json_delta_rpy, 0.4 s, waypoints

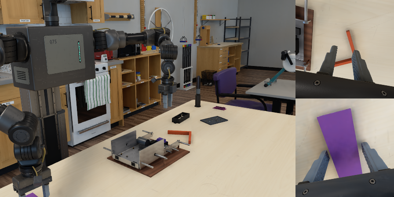R 415 -391 18, 0 0 -100, -10 -100 0, 64. L 419 420 172, 0 0 -100, 6 100 0, 30. Base. Camera 1217 -821 602, -58 77 -26, 80 60 -2

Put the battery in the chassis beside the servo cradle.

{"right": {"position": {"x": 0.2, "y": -0.3, "z": -0.3}, "grip": 0.22}, "left": {"rotation": {"roll": 0.0, "pitch": 0.1, "yaw": 0.0}}}
